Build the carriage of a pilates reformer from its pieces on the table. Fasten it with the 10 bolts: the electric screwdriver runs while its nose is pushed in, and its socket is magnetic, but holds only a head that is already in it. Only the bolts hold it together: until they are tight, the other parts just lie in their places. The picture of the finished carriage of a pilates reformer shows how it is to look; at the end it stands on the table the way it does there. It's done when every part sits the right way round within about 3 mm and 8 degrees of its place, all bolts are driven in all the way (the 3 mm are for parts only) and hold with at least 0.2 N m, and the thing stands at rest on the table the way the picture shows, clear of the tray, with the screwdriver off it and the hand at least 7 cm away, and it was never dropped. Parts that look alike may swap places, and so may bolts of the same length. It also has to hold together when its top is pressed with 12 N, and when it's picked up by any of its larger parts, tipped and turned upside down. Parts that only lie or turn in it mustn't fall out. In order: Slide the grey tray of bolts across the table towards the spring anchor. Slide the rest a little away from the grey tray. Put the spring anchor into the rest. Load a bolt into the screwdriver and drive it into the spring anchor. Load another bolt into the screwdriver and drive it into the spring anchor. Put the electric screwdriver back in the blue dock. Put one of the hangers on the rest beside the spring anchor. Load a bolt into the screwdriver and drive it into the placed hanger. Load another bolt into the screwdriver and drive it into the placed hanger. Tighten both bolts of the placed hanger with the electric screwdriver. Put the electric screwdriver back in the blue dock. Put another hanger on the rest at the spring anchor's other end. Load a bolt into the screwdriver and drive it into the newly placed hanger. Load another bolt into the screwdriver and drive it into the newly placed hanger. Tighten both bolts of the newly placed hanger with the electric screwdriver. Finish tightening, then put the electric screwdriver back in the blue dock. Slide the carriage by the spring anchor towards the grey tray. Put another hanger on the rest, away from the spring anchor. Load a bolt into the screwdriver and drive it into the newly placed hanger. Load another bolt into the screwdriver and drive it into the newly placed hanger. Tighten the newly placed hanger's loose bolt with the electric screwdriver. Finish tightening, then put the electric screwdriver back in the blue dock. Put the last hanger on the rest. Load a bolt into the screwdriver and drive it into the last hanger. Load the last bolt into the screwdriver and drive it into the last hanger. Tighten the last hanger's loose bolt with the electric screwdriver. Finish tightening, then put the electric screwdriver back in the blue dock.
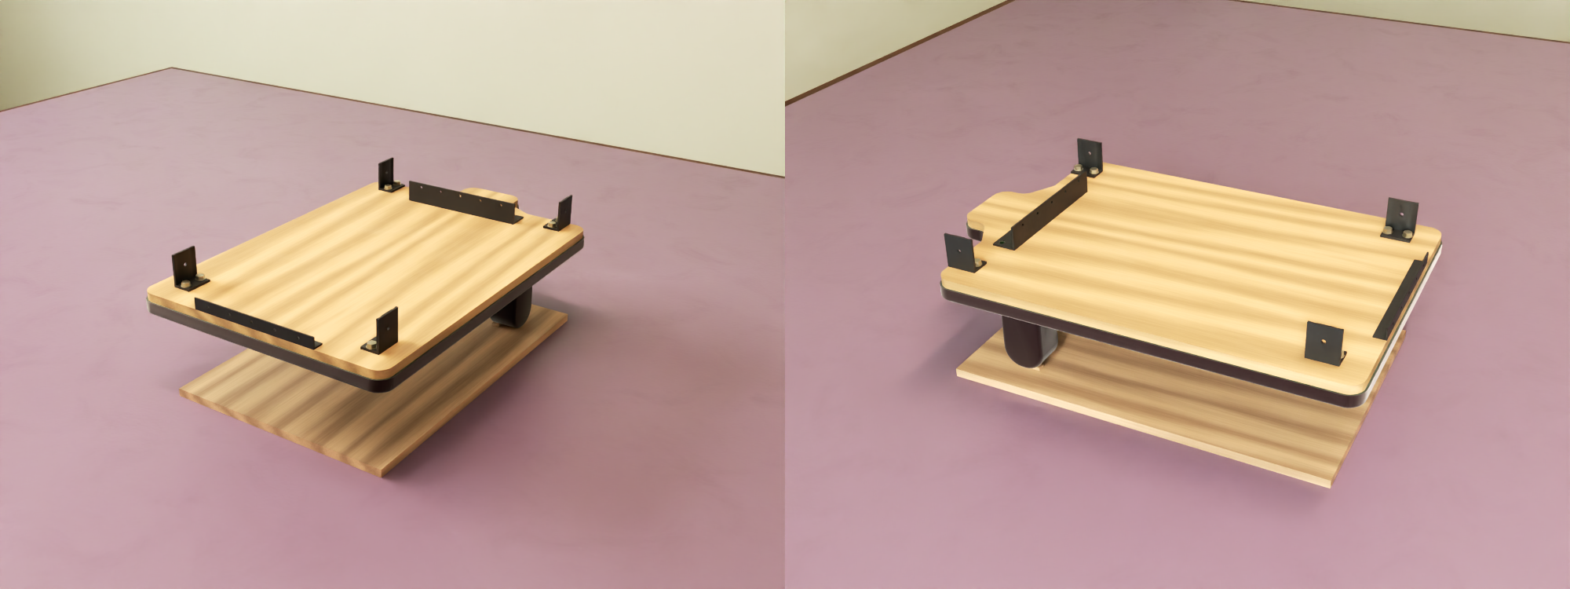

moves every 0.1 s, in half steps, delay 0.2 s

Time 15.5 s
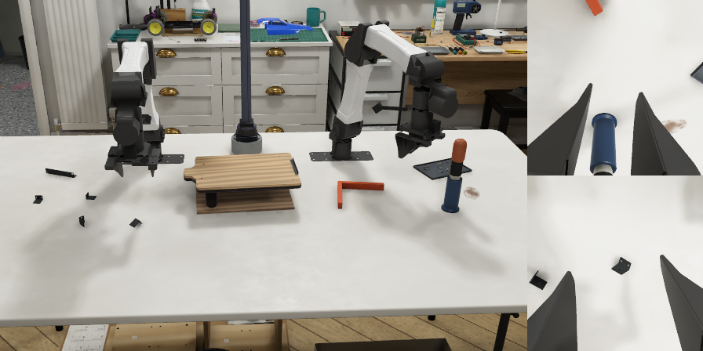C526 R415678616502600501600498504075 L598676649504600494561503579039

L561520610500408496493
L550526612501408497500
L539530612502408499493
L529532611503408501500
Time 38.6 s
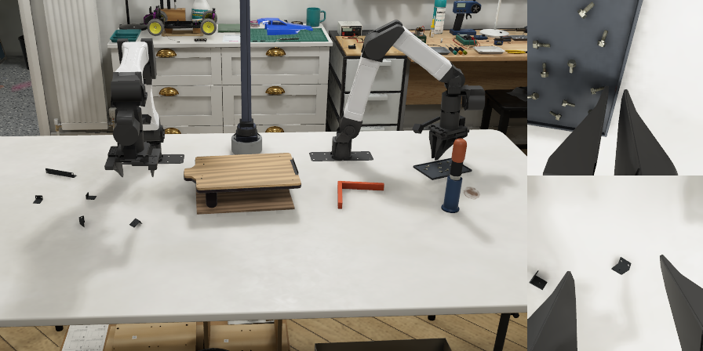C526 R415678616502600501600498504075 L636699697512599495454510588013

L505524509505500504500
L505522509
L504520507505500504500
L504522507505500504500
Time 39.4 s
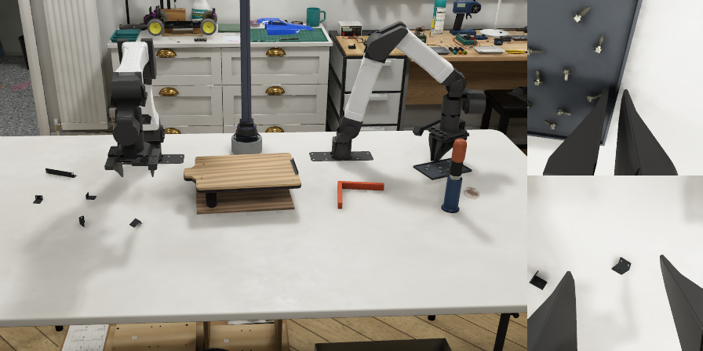C526 R415678616502600501600498504075 L635702697508600496454507588013

L504520507
hold
hold
L504510502501500502500
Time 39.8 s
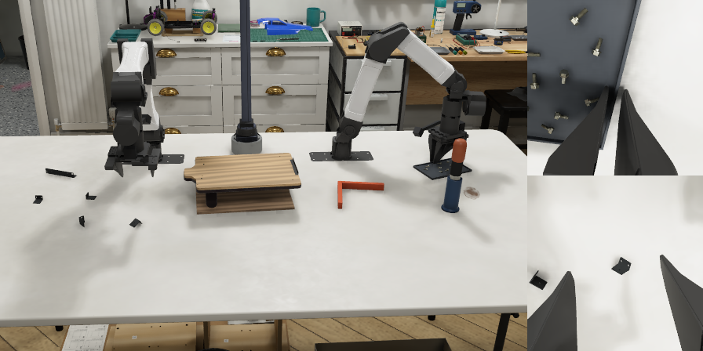C526 R415678616502600501600498504075 L635703697507600496454507588013

L502498499499500498495
L502494499
hold
L500496500502500499497
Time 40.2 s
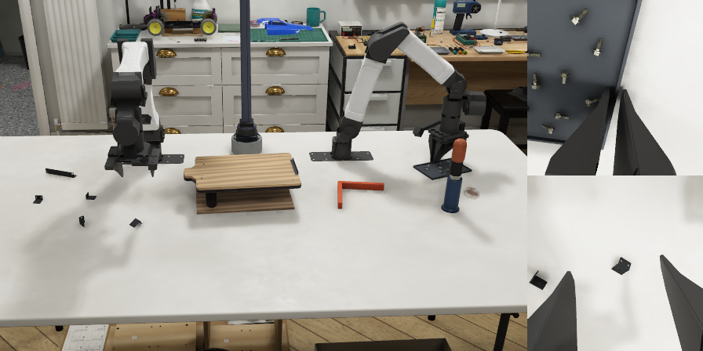C526 R415678616502600501600498504075 L635703697508600495454508588006

hold
L502496499
hold
L503496501499500498497
hold
hold
L502496499
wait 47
L503486498
L505474497500500496500
L506468499
L506462499
L506456499
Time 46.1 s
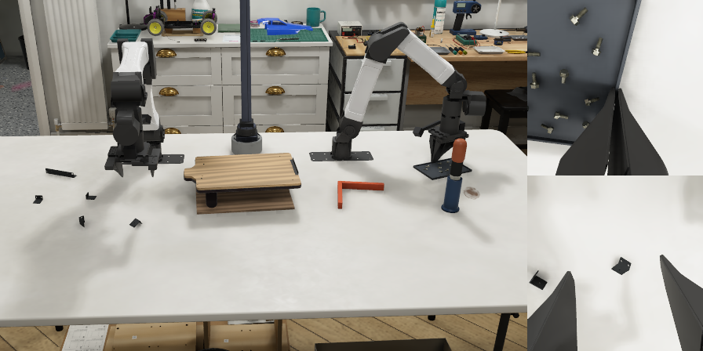C526 R415678616502600501600498504075 L635703697507600496454507588003

L506452499
L506448499
L506448499
L504448500
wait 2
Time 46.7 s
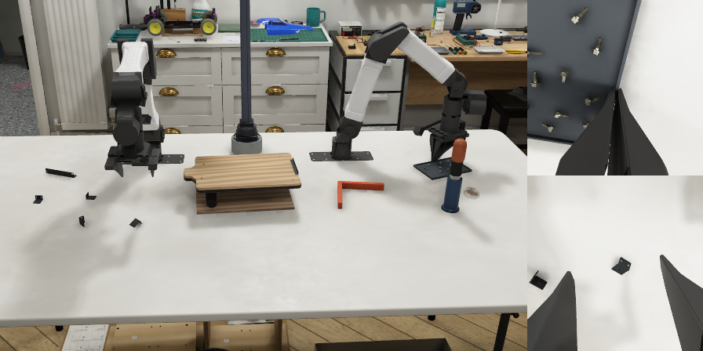C526 R415678616502600501600498504075 L635702697507600496454507588003

L504452500
hold
hold
hold
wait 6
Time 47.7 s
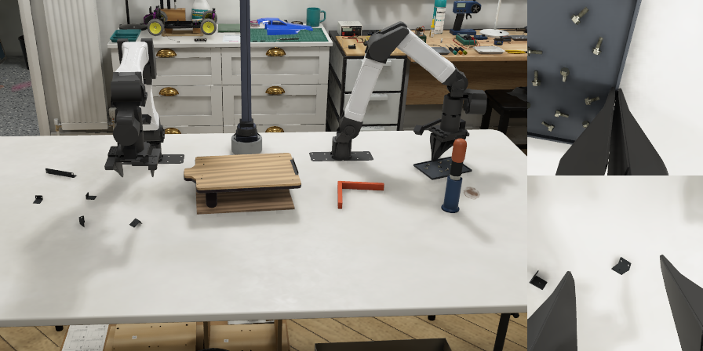C526 R415678616502600501600498504075 L635701697506600496453507588003

hold
hold
hold
hold
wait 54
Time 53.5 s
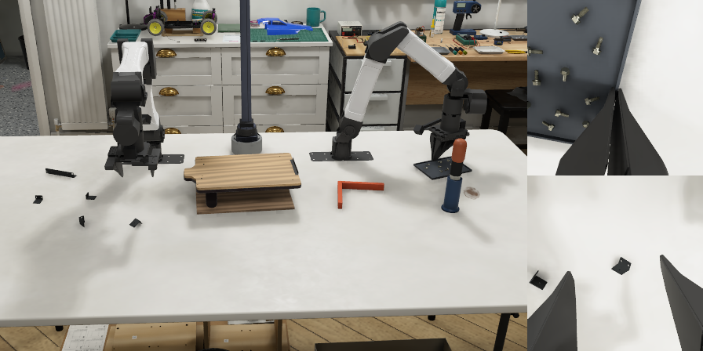C526 R415678616502600501600498504075 L635701697506600496453507588003

hold
hold
hold
hold
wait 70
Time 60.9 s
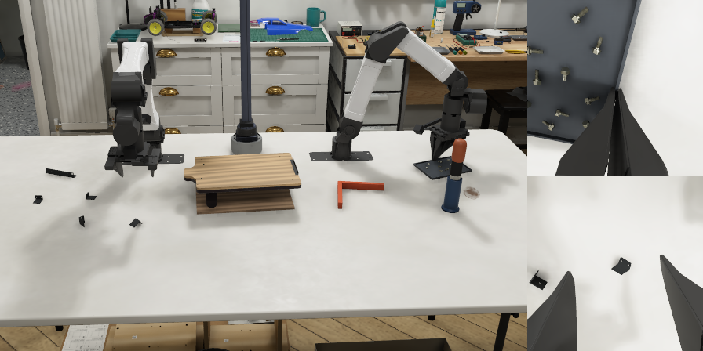C526 R415678616502600501600498504075 L635701697506600496453507588003

hold
hold
hold
hold
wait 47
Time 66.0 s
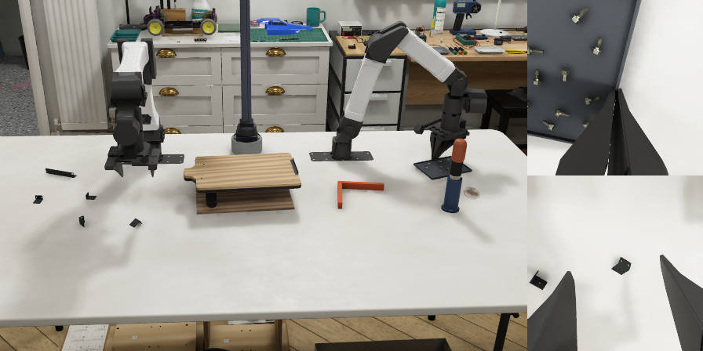C526 R415678616502600501600498504075 L635700697506600496453507588003

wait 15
L503460498
L491470493497504499500
L477484488494508506500
L464494479491518512500
L452504470489530516500
L444510464490546518500
L441512459489564516500
L438504455491582512500
L437494453491596508500
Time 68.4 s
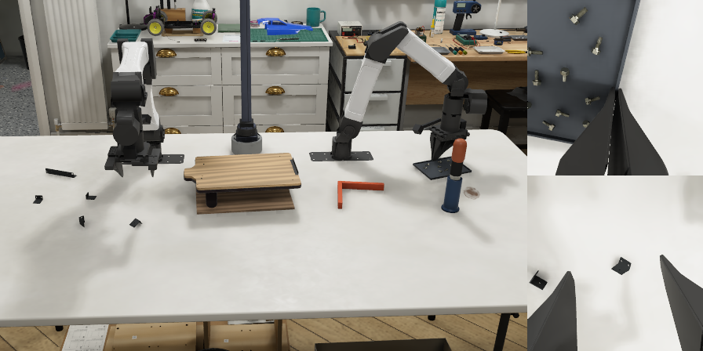C526 R415678616502600501600498504075 L634701696506600496462506592003

L432490456493606509500
L429490463497610511500
L422488467501614513500
L420486471502614515500
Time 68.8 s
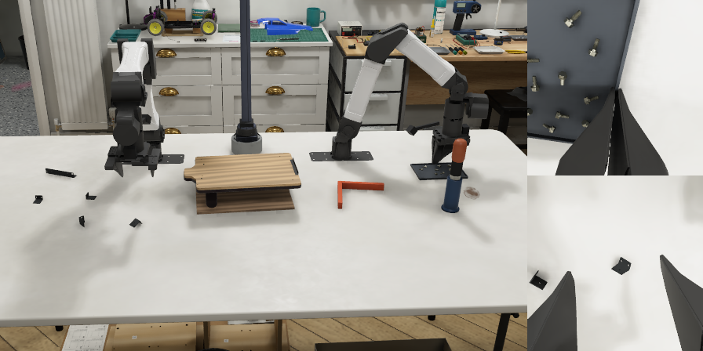C526 R415678616502600501600498504075 L633702691509600496497505600003

L413486475505616516500
L410486481506616518500
L408486487508616518500
L410488493511614519500
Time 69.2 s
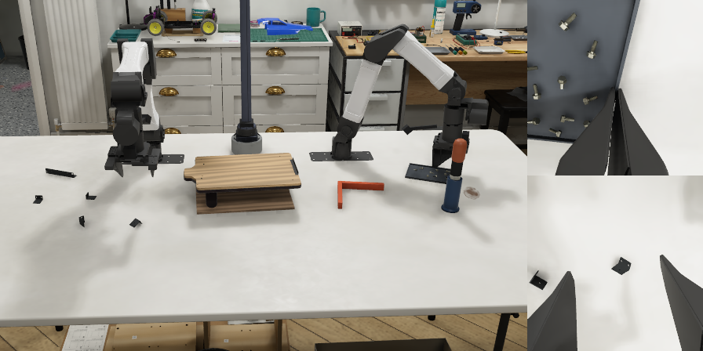C526 R415678616502600501600498504075 L630703685510599495539501592003

L410490497511614519500
L410490502514614520500
L411490506516614519500
L410490509517614518500
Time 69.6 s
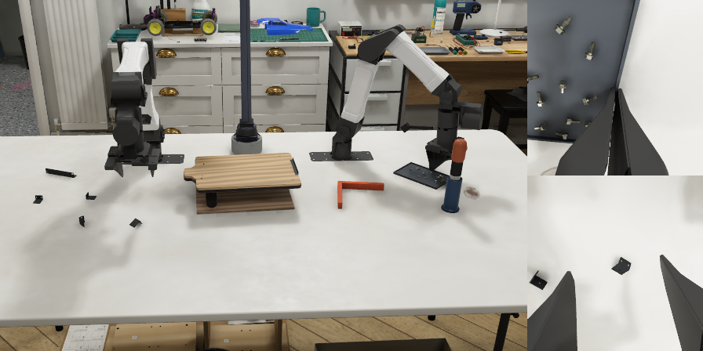C526 R415678616502600501600498504075 L627703680511599493574496567003

L411492511519614517500
L413492514520612514500
L416494515522612513500
L417494517522612510500
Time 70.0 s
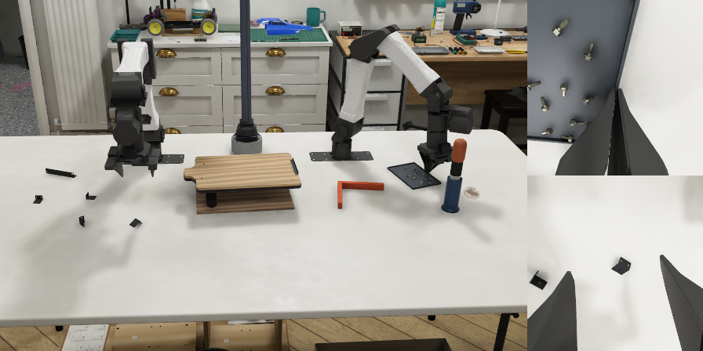C526 R415678616502600501600498504075 L621702676511599491596492528003

L420494517523610507500
L421492516522610506500
L422490521522608506500
L417492521522606506500
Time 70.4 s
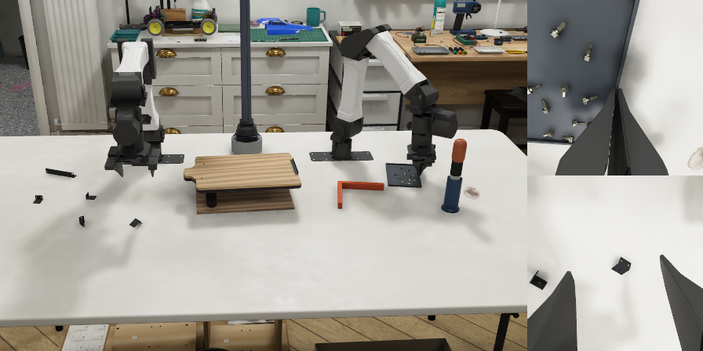C526 R415678616502600501600498504075 L614703672508599490599491488003

L424496505514600503500
R500500500 L500500500500500500500
hold
hold
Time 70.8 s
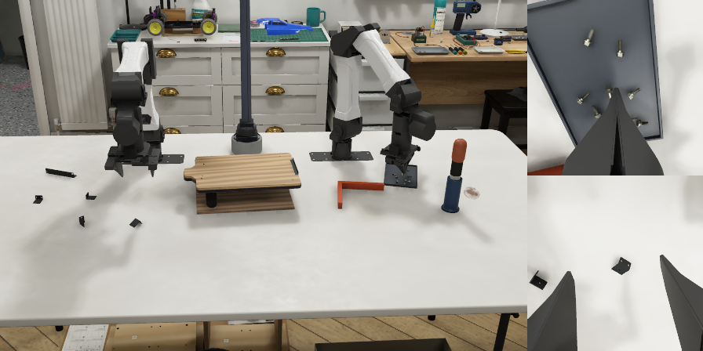C526 R415678616502600501600498504075 L602702672502600494582495443000

R500500500
hold
hold
hold
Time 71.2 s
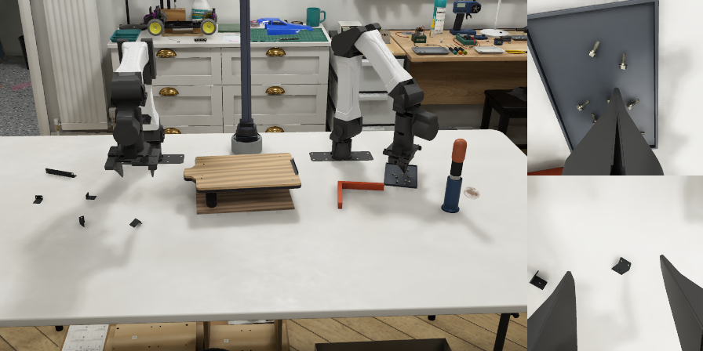C526 R415678616502600501600498504075 L605702674502600495590496456000

hold
hold
hold
hold
hold
hold
hold
L513496490
L504498495499500498500
L501498497
L499500498500500500500
hold
L502500499
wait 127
L502498499497500499500
L502490496496500498500
L507482491491498493514
L520468479482492490506
L534460468474480488503
